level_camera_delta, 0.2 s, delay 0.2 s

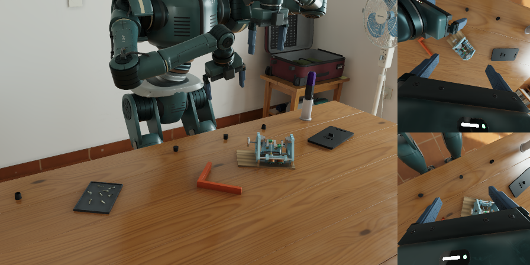R 108 473 1429, 13 91 40, 89 -28 35, 110. L 223 322 1394, 0 100 0, 82 0 57, 110. Base. Camera 688, 2 40 91, 100 -4 0

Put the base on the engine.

R517515552475487508500 L500500500500500500500 B500500500
